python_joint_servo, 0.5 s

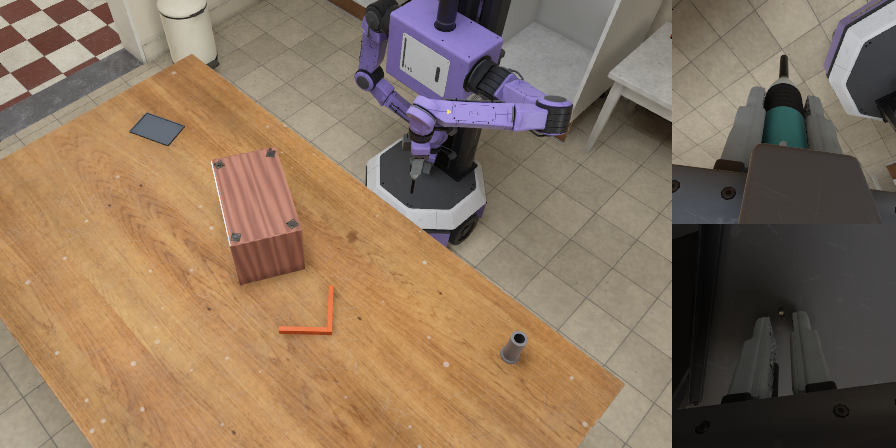R joints 3 14 77 86 -27 88 -40, 8 4 278, 1 -3 -100, 88 47 -1, 16. L joints 143 59 52 117 -30 -107 39, 429 252 823, 0 0 -100, -68 -73 0, 31. Torso joints 491. Base. Camera 1374 949 2122, -39 -43 -81, -74 67 0
right.servo_j([0.047, 0.248, 1.336, 1.505, -0.466, 1.530, -0.706])
right.gripper.move(0.016)
left.servo_j([2.491, 1.038, 0.912, 2.036, -0.519, -1.870, 0.688])
left.gripper.move(0.031)
torso.move(0.491)
base.move(0.000, 0.000, 0.000)

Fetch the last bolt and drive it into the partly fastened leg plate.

right.servo_j([0.042, 0.233, 1.337, 1.457, -0.452, 1.489, -0.700])
left.servo_j([2.493, 1.038, 0.912, 2.036, -0.517, -1.872, 0.689])
left.gripper.move(0.000)
